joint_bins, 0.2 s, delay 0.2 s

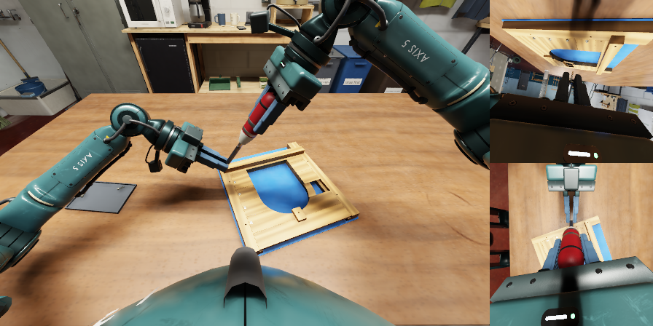R joints 89 31 -61 101 -76 89 -30, 431 -26 235, 0 51 -86, 97 20 11, 34. L joints 47 41 -41 110 -81 72 -38, 430 54 115, 0 -82 -58, 100 -1 0, 10. Torso joints 253. Base. Head 0 44. Camera 112 0 425, 72 0 -69, 0 -100 0

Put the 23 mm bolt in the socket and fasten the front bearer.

131 127 128 125 129 131 128 1 129 131 130 129 130 130 127 21 128 128 128 128 128 128
